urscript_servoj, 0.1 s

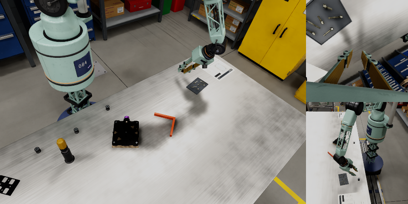R joints -33 68 86 24 53 69, 589 484 73, -51 5 -86, -72 -58 39, 40. Torso joints 303. Base. Camera 876 -629 1011, -26 59 -76, 86 50 9
servoj([-0.5675, 1.1932, 1.4989, 0.4139, 0.9187, 1.2076])
rq_move(197)
set_torso([0.303])
set_base([0.000, 0.000, 0.0000])

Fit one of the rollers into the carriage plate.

servoj([-0.5137, 1.2201, 1.4905, 0.5860, 0.9785, 0.9809])
set_base([0.000, 0.000, -0.0003])
